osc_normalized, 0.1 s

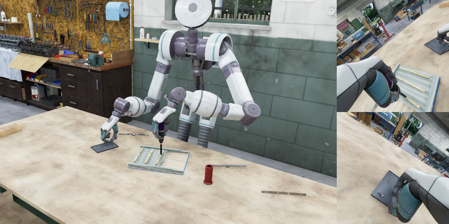R 659 -238 777, 0 0 -100, 97 -22 0, 0, tips 24 44 133, 27 73 135, 9 54 92. L 621 134 916, -4 0 -100, -98 21 4, 23, tips 21 -30 152, 33 -73 154, 9 -75 154. Base. Camera 1916 1053 1608, -78 -53 -33, -56 82 3

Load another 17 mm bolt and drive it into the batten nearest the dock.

[0.000, 0.000, 0.000, 0.000, 0.000, 0.000, 0.99, 0.000, 0.000, 0.000, 0.000, 0.000, 0.000, 0.000, 0.000, 0.000, 0.000, 0.000, 0.000, 0.000, 0.000, 0.000, 0.86, 0.000, 0.000, 0.000, 0.000, 0.000, 0.000, 0.000, 0.000, 0.000, 0.000, 0.000, 0.000]
